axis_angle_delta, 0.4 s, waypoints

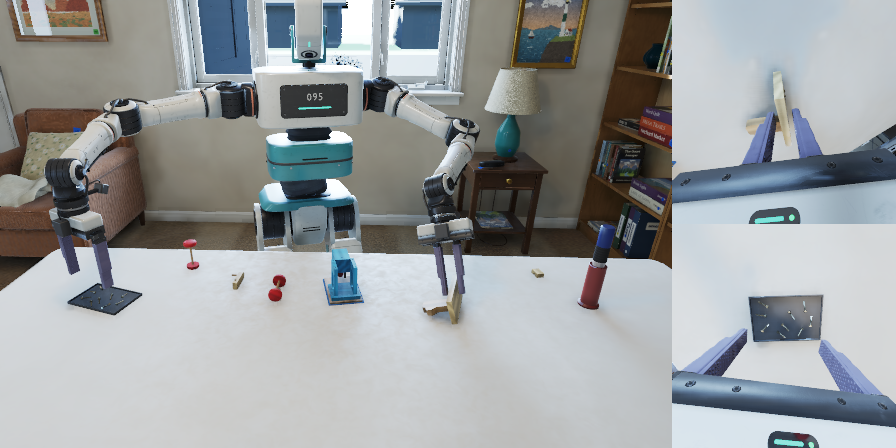R 435 -619 82, 0 0 -100, 70 72 0, 120. L 661 229 49, 57 -4 -82, 52 79 32, 28. Base. Camera 1511 -280 642, -89 22 -40, 24 97 0

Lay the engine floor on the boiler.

right position: 0.0 0.0 0.0
left position: 0.6 -0.1 -0.9; rotation: 0.26 -0.97 -0.02 0.1
